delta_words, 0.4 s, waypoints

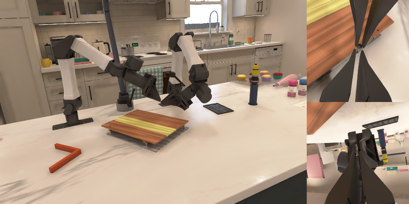R 4 302 986, 87 50 6, -7 0 100, 6. L 27 315 988, -83 56 -6, -7 0 100, 8. Camera 412, -2 30 95, 100 7 0

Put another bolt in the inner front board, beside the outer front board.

R left 84 down 6 near 52 tipaway 5 cw 24 tipleft 9 close 2 L right 109 down 29 away 11 tipnear 1 ccw 3 tipright 23
